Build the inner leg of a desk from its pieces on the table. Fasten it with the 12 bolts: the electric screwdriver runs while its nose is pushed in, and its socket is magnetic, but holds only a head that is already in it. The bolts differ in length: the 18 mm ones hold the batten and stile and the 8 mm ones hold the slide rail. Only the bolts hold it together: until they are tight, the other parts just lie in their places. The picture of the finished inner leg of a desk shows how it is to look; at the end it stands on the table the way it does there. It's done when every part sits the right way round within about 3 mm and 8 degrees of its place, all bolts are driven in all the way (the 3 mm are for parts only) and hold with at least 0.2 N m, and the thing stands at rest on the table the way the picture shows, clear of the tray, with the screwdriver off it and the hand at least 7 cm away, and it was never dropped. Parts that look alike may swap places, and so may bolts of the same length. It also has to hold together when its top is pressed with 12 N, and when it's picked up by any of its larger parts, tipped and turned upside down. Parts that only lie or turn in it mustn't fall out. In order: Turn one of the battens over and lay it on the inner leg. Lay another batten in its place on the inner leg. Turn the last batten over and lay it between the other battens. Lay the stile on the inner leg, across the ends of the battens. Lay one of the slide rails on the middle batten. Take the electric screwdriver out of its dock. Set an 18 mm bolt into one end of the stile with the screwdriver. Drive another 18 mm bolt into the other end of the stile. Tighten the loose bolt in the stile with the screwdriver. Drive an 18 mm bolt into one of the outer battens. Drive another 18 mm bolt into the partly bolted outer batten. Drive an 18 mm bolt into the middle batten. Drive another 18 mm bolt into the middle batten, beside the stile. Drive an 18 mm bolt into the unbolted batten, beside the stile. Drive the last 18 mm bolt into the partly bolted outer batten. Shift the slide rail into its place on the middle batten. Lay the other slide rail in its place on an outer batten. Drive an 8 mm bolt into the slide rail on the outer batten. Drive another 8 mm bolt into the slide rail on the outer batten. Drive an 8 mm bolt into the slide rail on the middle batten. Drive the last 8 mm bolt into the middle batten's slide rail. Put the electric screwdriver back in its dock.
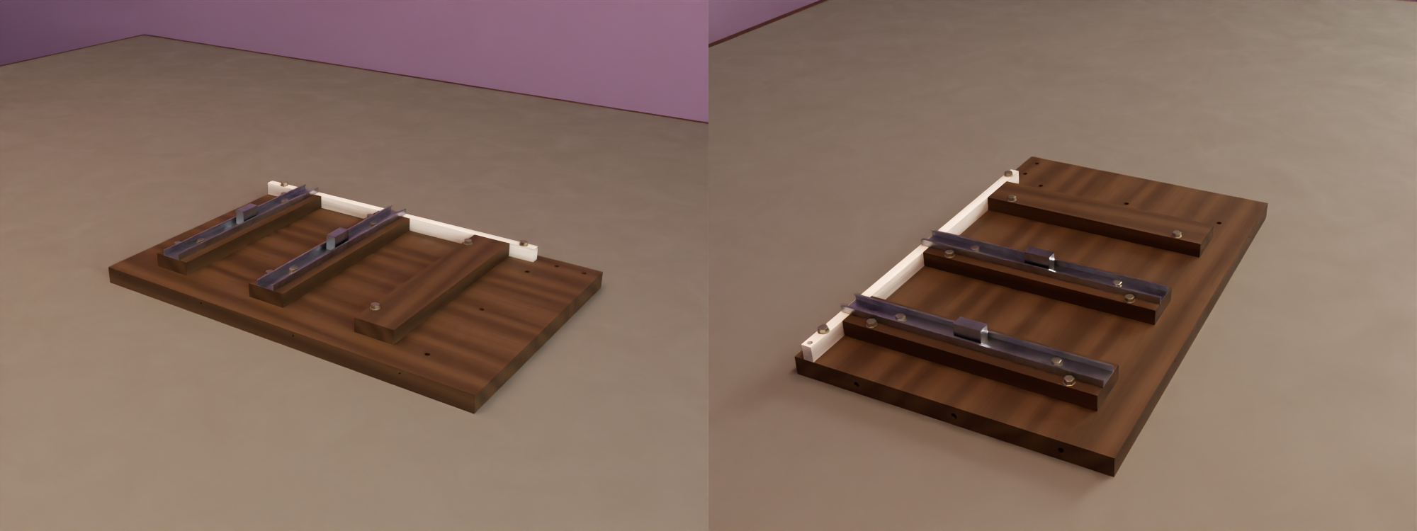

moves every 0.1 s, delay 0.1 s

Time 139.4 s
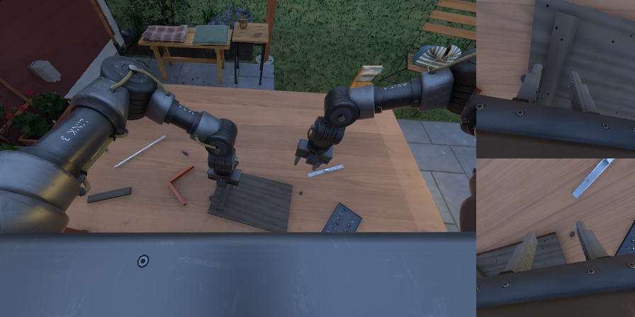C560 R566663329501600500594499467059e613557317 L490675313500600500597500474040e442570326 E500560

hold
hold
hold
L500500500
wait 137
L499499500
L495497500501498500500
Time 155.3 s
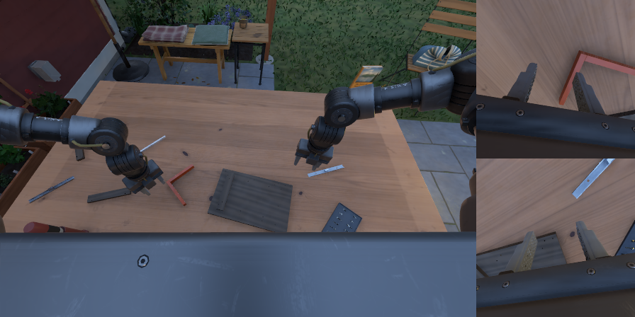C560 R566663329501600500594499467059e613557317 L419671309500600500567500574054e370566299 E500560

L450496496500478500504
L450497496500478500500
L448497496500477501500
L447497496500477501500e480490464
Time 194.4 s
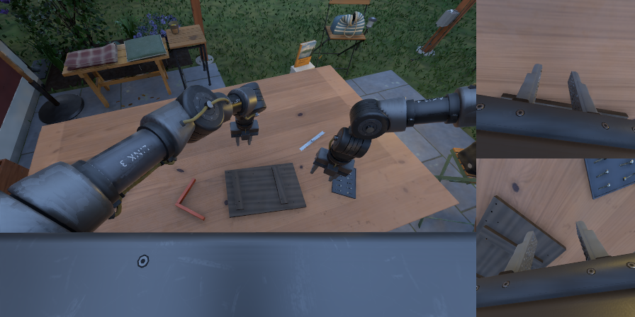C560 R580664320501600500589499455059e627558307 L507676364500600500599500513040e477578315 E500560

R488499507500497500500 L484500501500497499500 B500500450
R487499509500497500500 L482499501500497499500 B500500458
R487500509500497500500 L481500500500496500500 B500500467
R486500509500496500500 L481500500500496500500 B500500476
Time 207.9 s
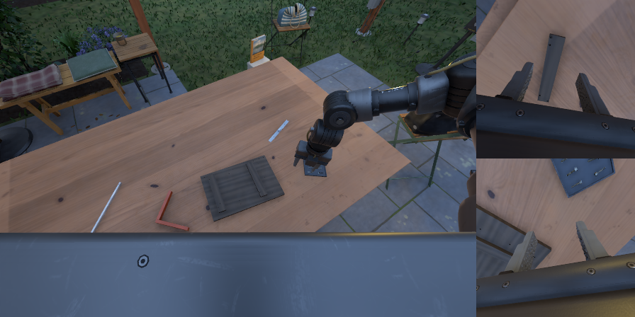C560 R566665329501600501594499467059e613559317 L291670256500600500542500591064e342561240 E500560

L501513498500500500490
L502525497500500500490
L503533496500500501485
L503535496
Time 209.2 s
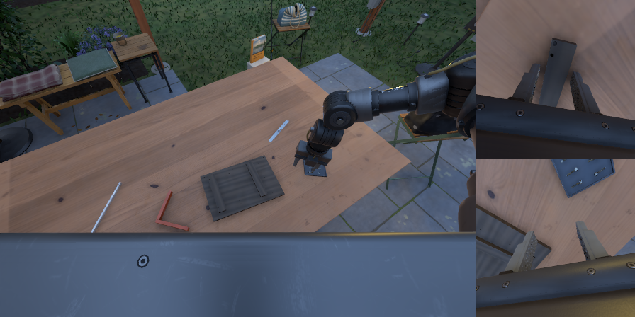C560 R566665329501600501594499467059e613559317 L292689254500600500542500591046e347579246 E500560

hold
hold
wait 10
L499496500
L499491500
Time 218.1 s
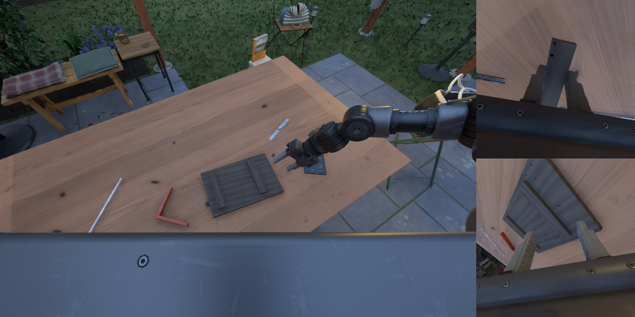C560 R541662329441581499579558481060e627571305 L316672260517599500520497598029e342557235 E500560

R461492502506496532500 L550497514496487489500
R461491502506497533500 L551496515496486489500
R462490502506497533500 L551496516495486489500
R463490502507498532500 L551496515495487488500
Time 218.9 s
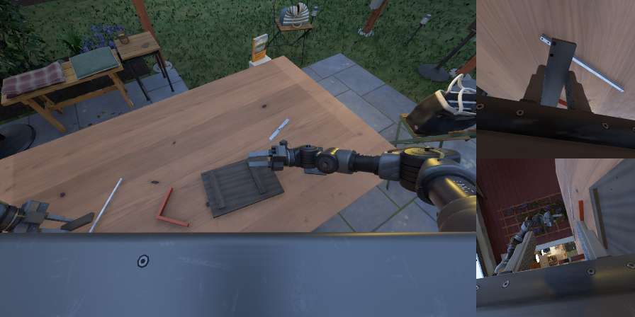C560 R511655331400507498507600499060e616605295 L360669273547588500482509598029e342557235 E500560

R498499499 L552494514493489489500
L550495514492489489500
L548495514492489489500
L548496514492490488500
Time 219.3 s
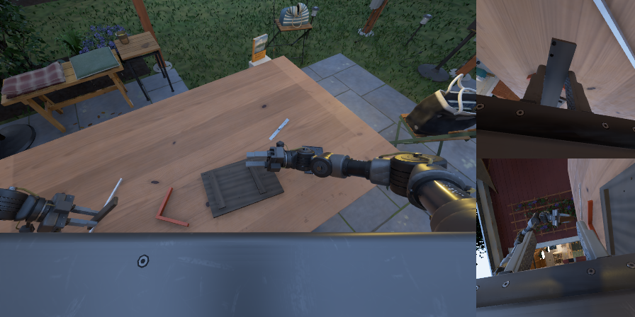C560 R509654331400500498500600500060e613609294 L382667279560580500468524592029e342559240 E500560

L549496515491490489500
L550497515490490489500
L550496515490491489500
L549495515490491489500e506514522
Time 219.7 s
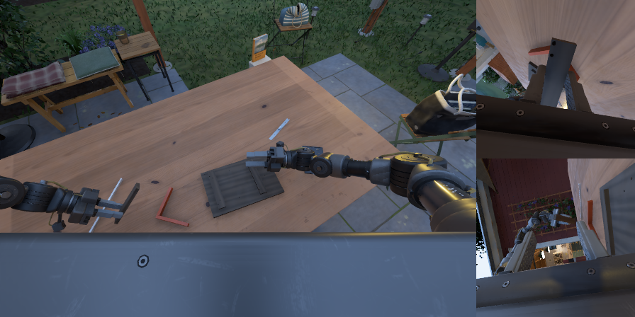C560 R509654331400500498500600500060e614609294 L403665286573569500460542581029e344565247 E500560

L549494515490491489500
L549494515490492489500
L548494513489493489500
L549495513489493489500
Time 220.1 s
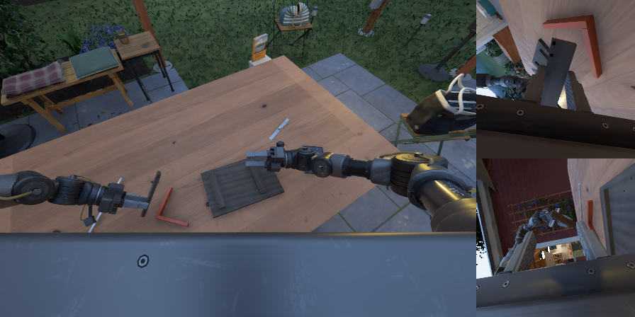C560 R509654331400500498500600500060e614608294 L424663292583556500459560568029e347571257 E500560

L549495514489493490500
L549496514488493490500
L548496513488494489500e518525522
L548495513488495489500
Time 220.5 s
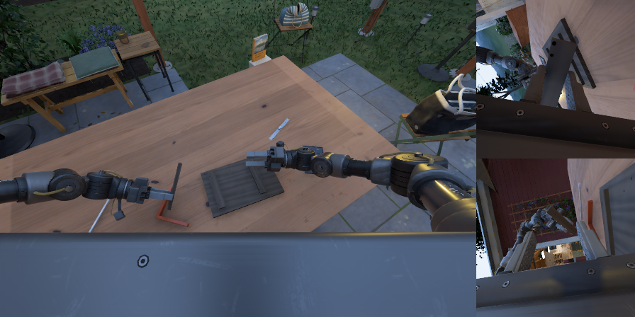C560 R509654331400500498500600500060e614608294 L446661298591542500464577552029e353582266 E500560

L548494513487495489500
L547494513487496490500
L548494514488496490500
L547494514488496490500
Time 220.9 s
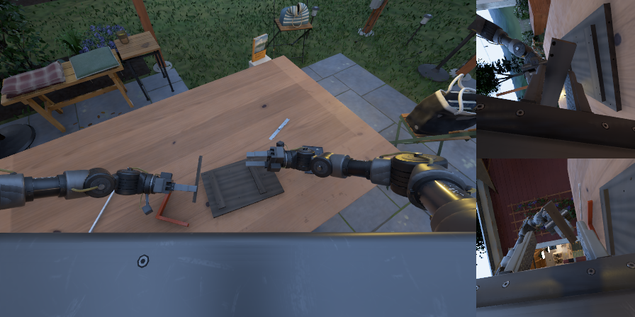C560 R509654331400500498500600500060e614609294 L466659304596527500475591533029e362594275 E500560

L545494514487497489500e529527515
L541495512488498490500
L537496511489499491500
L531497509491499493500
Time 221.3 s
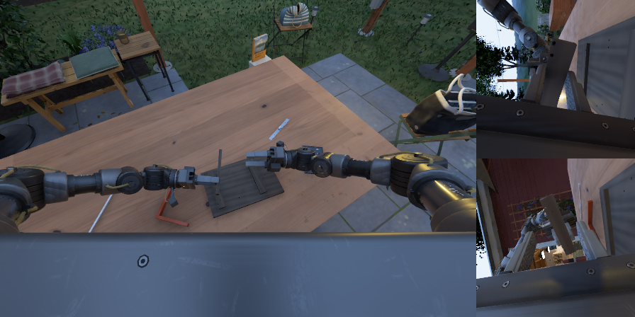C560 R509654331400500498500600500060e614609294 L486656310599512500488598515029e374605281 E500560

L528497508493499494500
L525497507494499495500
L521497506494499496500
L512498503
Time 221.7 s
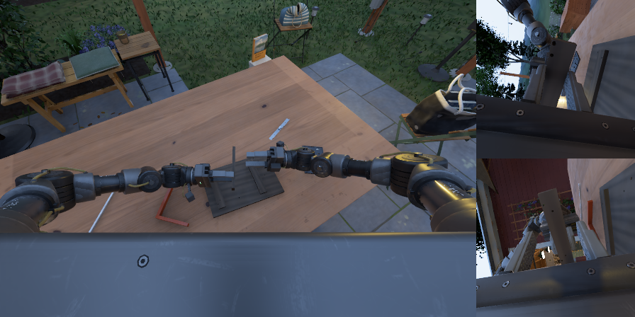C560 R509654331400500498500600500060e614609294 L498655314600502500498600503029e384613284 E500560

hold
hold
hold
hold
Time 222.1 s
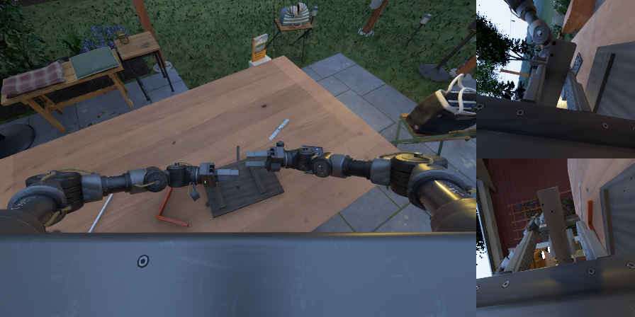C560 R509654331400500498500600500060e614609294 L501654315600500501500600500029e387615284 E500560

hold
hold
hold
hold
hold
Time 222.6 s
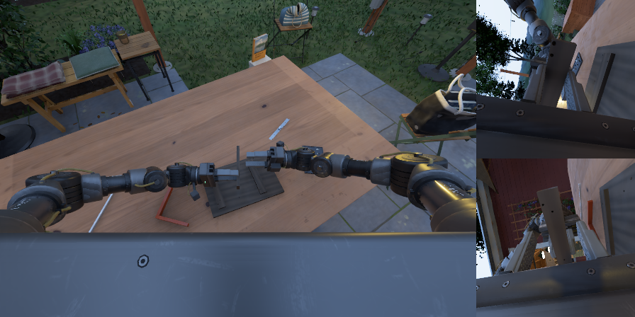C560 R509654331400500498500600500060e614609294 L501654315600500501500600500029e387615284 E500560

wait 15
R500500500500500500495
R498500498
R494500495499500500487
R488499491499501500500
R483499487500501501500e495504500
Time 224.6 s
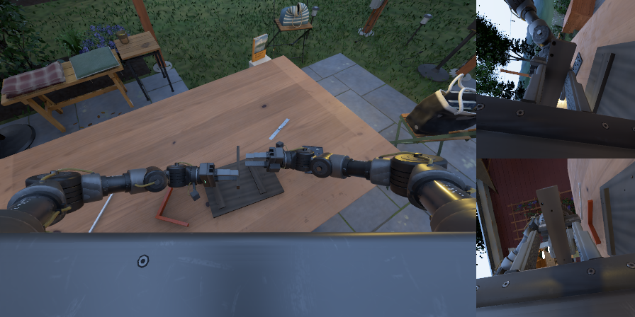C560 R508654330400500498500600500047e613609294 L501654315600500501500600500029e387615284 E500560

R482499488
R486500494
R493500499
R497500500
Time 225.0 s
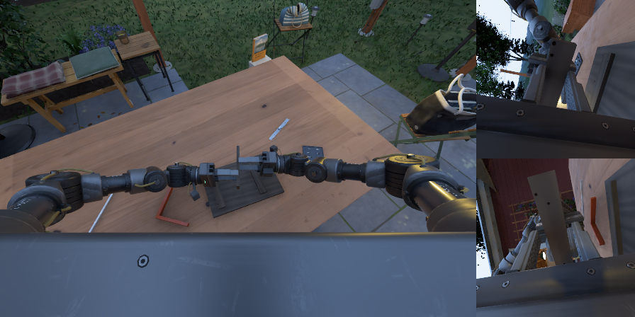C560 R501654326400499499499600500047e611611295 L501654315600500501500600500029e387615284 E500560

hold
R500500500500500500470
hold
hold
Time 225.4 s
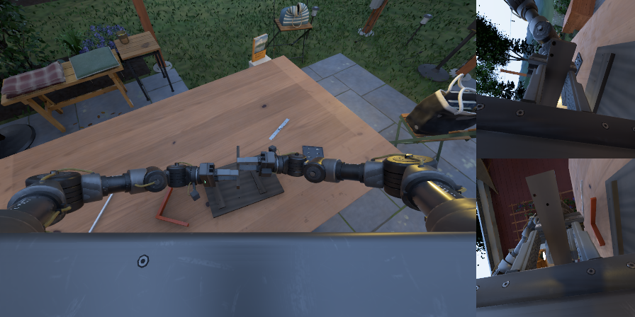C560 R500654326400499499499600500047e610611295 L501654315600500501500600500029e387615284 E500560

hold
hold
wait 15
L500500500500500500517
hold
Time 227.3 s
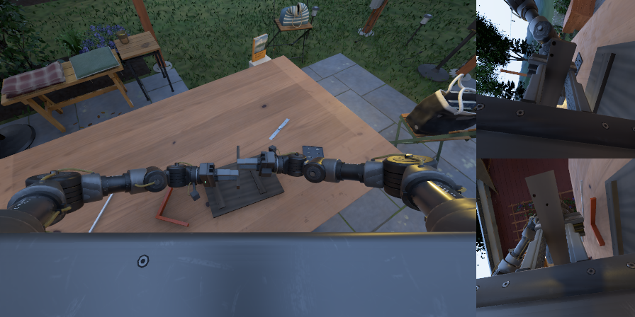C560 R500654326400499499499600500029e610611295 L501654315600500501500600500029e387615284 E500560

hold
hold
L498500500
L494500500
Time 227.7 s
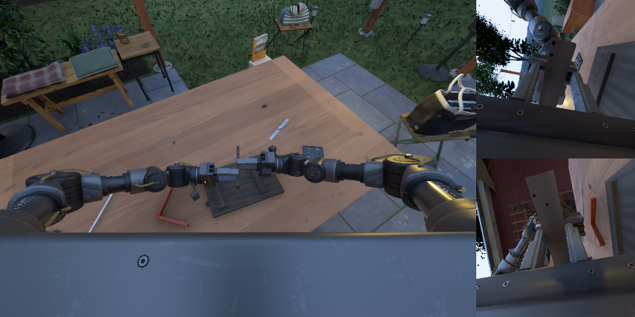C560 R500654326400499499499600500029e610611295 L501654315600500501500600500046e387615284 E500560

L487500499
L479500499
L475500499e485490496
L480500500
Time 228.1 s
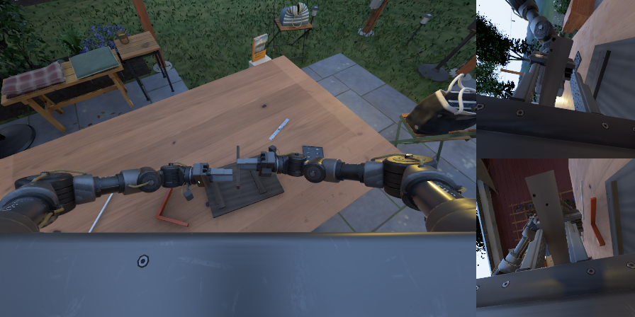C560 R500654326400499499499600500029e610611295 L495655314600500501500600500046e383613282 E500560

R500501499500500498500 L485500499500500501500
R499504499501500493500 L484501496500500504500
R498508499503500486500 L479502492501501507505
R496512498505499478500 L474504490502501509500
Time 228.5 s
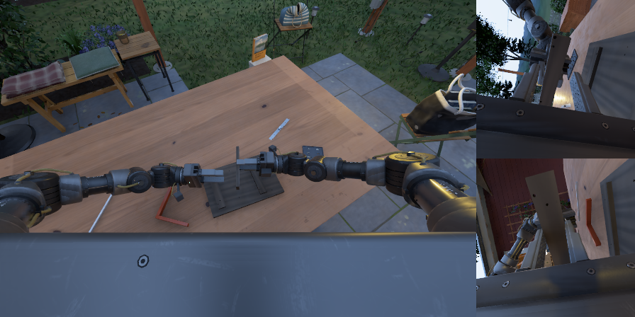C560 R500655326400506499506600501029e611609296 L487655313600504501496600500046e377609281 E500560

R496515497506498472500 L469505489502500511503
R497516497506498470500 L461506487502500514500
R497516496506497469500 L455506485502501516500
R498515496506496469500e476466533 L453505483502501517500e471463487
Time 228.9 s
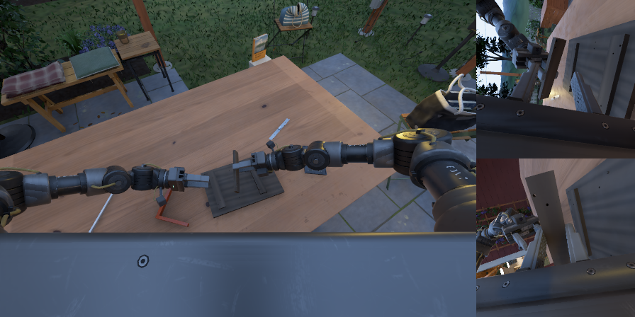C560 R498662325411545500544589510029e611598305 L472657308597523501477597503049e367600277 E500560

R500514497505495469500 L453505483502501517503
R501514497504495470500 L453506484502501517500
R501514496504495470500 L453507485502502517505
R501513496504494469500 L453507484502502518500
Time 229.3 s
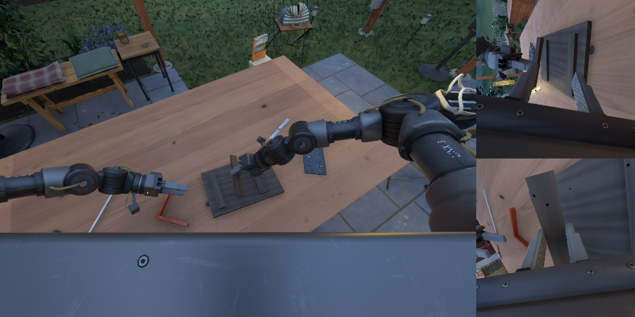C560 R498668323439579499577560521029e598584318 L452660301589546501454588506054e355585269 E500560

R501512497503493469500 L453507484501502518500
R501512498502493469500e419475515 L452507484501502518500
R501514498501494471500 L452507484502502517500
R501519498501496475500 L451507484502502517500
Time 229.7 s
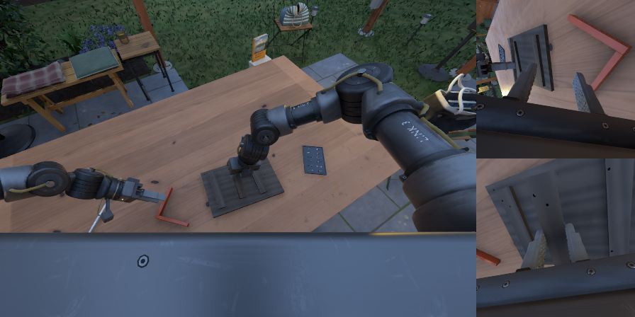C560 R499674322479598500593520532029e570573327 L431662294573568501432573510054e348574260 E500560

R500522498501497482500 L452506484501502517504
R500519498 L452505485501502518500
R500514498 L452504484501502518503
R500507499 L452504483501502518500
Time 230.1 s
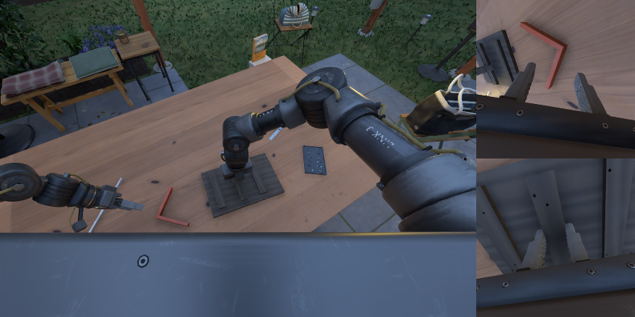C560 R500682322501600501593499536029e548575325 L410665287553584500416553513060e345565251 E500560

R500502499 L452504483501502518500
L450504483500503518500
L450505483500503517503
L451505484500502517500
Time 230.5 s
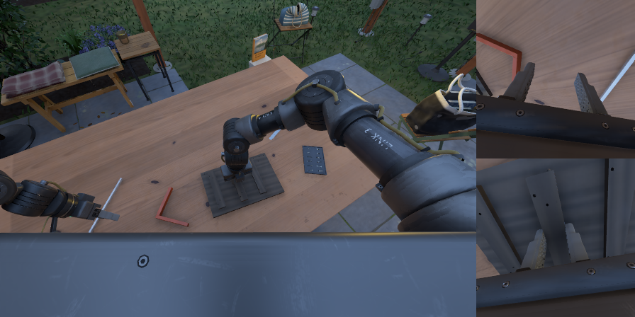C560 R500683322500600500593500536029e548576324 L388666279530595500406530517063e343560242 E500560

L454504485500502517500
L460503488500502514500
L466502490500502511500
R500500500500500499500 L472501491500501510500
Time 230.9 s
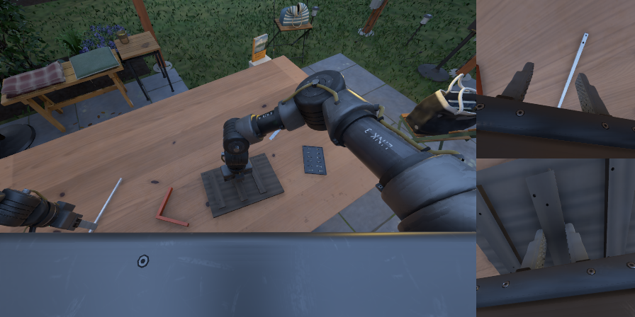C560 R499683322500600500593500536029e548576324 L370668273509600499402509520063e342556236 E500560

L480501493500501508504
hold
L498500499
hold
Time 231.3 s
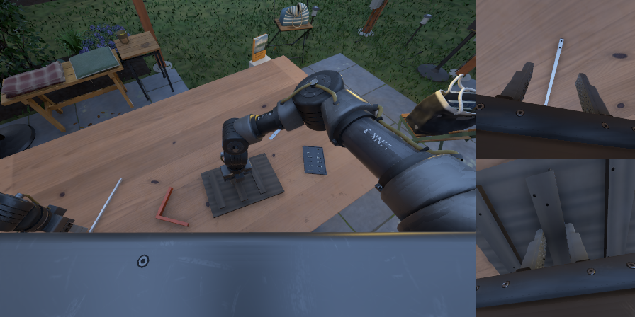C560 R500683322501600500593499535029e547576324 L363668271500600499402500521067e342555234 E500560

L500500500500500500497
hold
hold
hold
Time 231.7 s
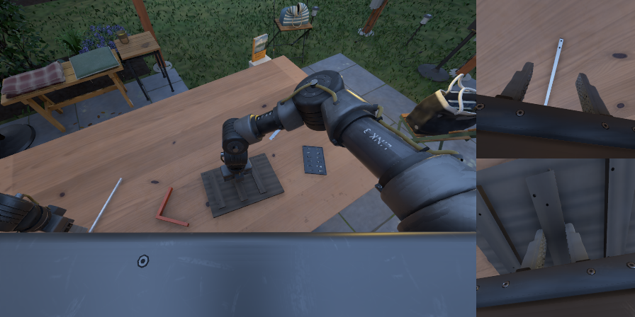C560 R500683322501600500593499536029e547576324 L363669271500600499402500521064e342554234 E500560

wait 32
R500500500
R499501502499500501500
R498503504e503507498
R498505503
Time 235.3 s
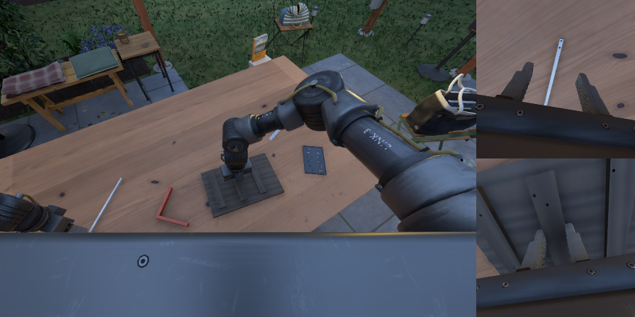C560 R499684322500600499593500536029e547576324 L363669271500600499402500521064e342555234 E500560

R499506501e502510497
R500505500
R500503500
hold
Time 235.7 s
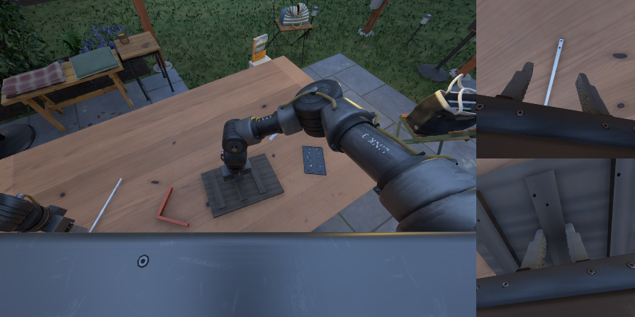C560 R499686323500600499593500536029e548581323 L363669271500600499402500521064e342555234 E500560

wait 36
R500501500500500500514
R500501500500500500511
hold
hold
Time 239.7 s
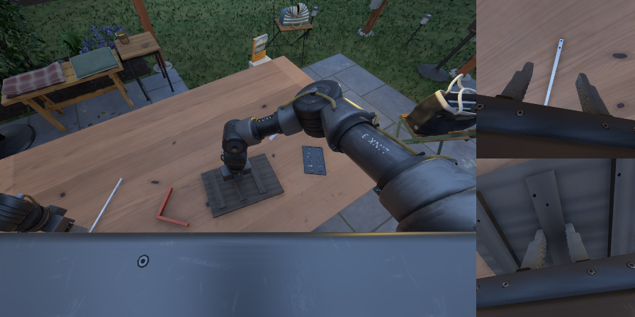C560 R499686323500600500594500535032e548581323 L363669271500600499402500521064e342555234 E500560

hold
hold
R501497500
R501493500
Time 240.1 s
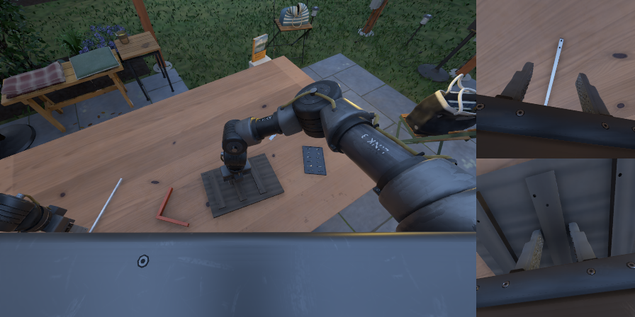C560 R499687323500600500594500535040e548581323 L363669271500600499402500521064e342555234 E500560

R500487500
R500480501
R501479500
R500484500
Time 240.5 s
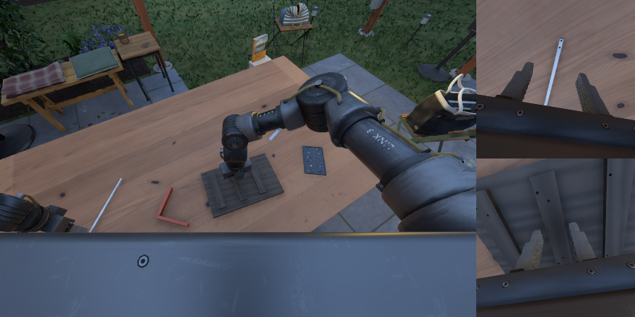C560 R499680323500600500594500535040e549577324 L363669271500600499402500521064e342555234 E500560

R500491499
R500496499
hold
hold
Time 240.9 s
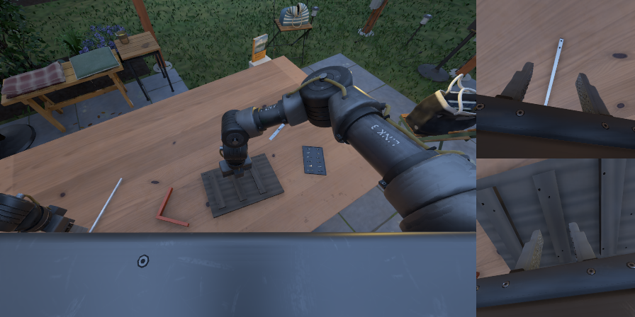C560 R499676323500600500594500535040e550574325 L363669271500600499402500521064e342555234 E500560

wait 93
L500500501500500500493
L501505503
L501511506501499500471
L502522513
L502531520500500501480
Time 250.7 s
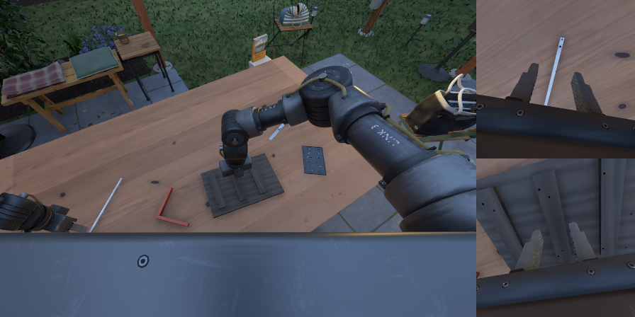C560 R499676323500600500594500535040e550574325 L363671272500600500402500521042e342556236 E500560

L502535519500500501500
L502532515e506520527
L502523508
L501513504
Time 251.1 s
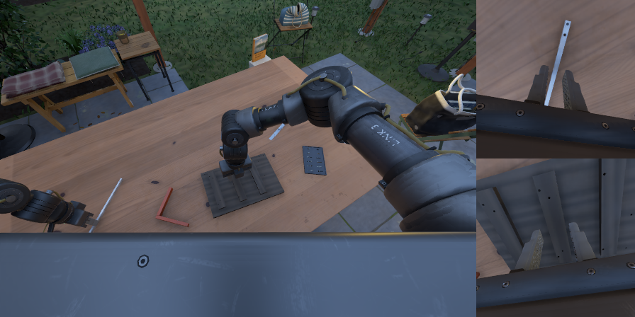C560 R499676323500600500594500535040e550574325 L364685279500600500402500520022e344566248 E500560

L500506499
hold
hold
L501500500500500500478
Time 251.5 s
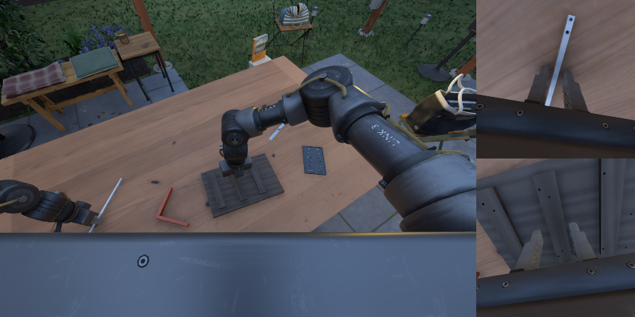C560 R499676323500600500594500535040e550574325 L364689280499600500402499520022e345568251 E500560

hold
hold
hold
hold
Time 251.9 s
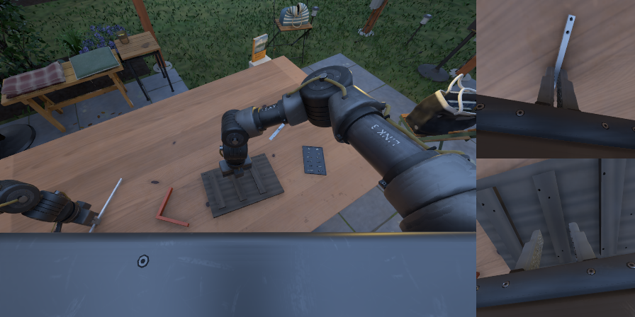C560 R499676323500600500594500535040e550574325 L364689280499600500402499520006e345568251 E500560

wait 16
R503499500500501500500 L500497500
R509498501500503500500 L500491500
R519496502500505500500 L502483500
R530494503500508500500 L504471500500501500500
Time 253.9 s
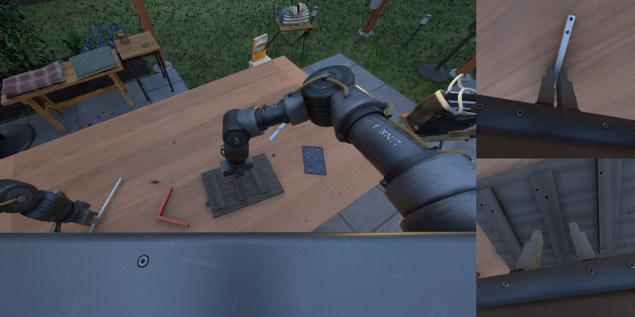C560 R500676323500600500594500534040e552574325 L364687280499600500402499520006e345567250 E500560

R539493504500512500500 L511466505500503500500
R546492503499514500500 L525473512500506500500
R550492503499514500500 L538485519500509500500
R551492505500514500500e549489498 L544495522500511500500
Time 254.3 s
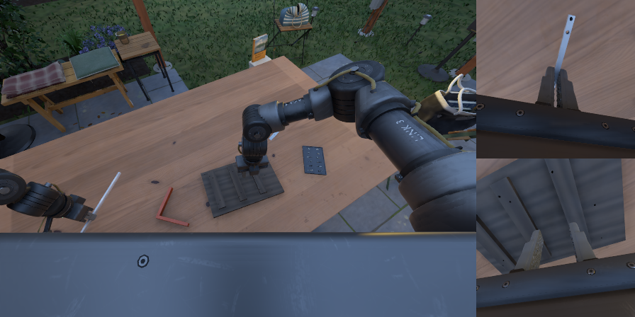C560 R516673325500600500598500518040e568572328 L369675283500600501403499525006e343563247 E500560

R551491506500515500500 L546500522499512500500
R550491505500515500500 L547501523500512500500e516516545
R549492505499515500500 L546500522500512500500
R550493504499515499500 L545500523500512500500
